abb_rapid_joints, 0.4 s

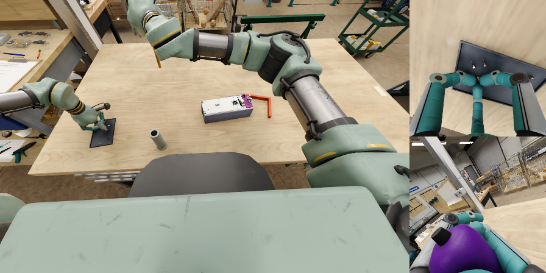R joints 88 3 -83 91 19 -68 -106, 655 188 398, 86 50 3, 26 -38 -89, 12, tips 0 3 136, -14 -8 58, 19 -12 86. L joints 97 65 -125 90 -110 68 -117, 479 478 1, 8 4 -100, -55 -83 -7, 8, tips 0 12 130, 10 -6 131, -10 -6 131. Torso joints 303. Base. Camera 92 -1 560, 49 -3 -87, -5 -100 0
T_ROB_R: MoveAbsJ [88.3,3.3,-83.1,91.4,18.7,-67.8,-105.7], vmax, fine, tool0;
T_ROB_R: g_MoveTo 11.8;
T_ROB_R: Set_thumb [0.0,3.0,135.5];
T_ROB_R: Set_index [-14.0,-8.4,57.8];
T_ROB_R: Set_middle [18.6,-12.3,85.8];
T_ROB_L: MoveAbsJ [96.7,64.7,-124.8,89.6,-109.7,68.0,-117.0], vmax, fine, tool0;
T_ROB_L: g_MoveTo 7.6;
T_ROB_L: Set_thumb [0.0,12.4,130.1];
T_ROB_L: Set_index [10.1,-6.1,131.1];
T_ROB_L: Set_middle [-9.6,-5.8,130.8];
Set_torso [302.9];
Set_base [0.0,0.0,0.0];

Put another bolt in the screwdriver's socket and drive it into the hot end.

T_ROB_R: MoveAbsJ [88.6,3.3,-83.1,91.4,19.5,-67.9,-106.0], vmax, fine, tool0;
T_ROB_R: g_MoveTo 0.0;
T_ROB_R: Set_thumb [0.0,4.6,134.7];
T_ROB_R: Set_index [13.0,12.6,21.8];
T_ROB_R: Set_middle [-22.6,2.0,21.1];
T_ROB_L: MoveAbsJ [96.4,63.8,-124.8,89.2,-109.4,68.5,-115.8], vmax, fine, tool0;
T_ROB_L: g_MoveTo 0.0;
T_ROB_L: Set_thumb [0.0,8.4,129.5];
T_ROB_L: Set_index [3.4,-2.1,127.5];
T_ROB_L: Set_middle [-3.5,-2.0,127.7];
Set_base [0.1,-0.1,0.0];
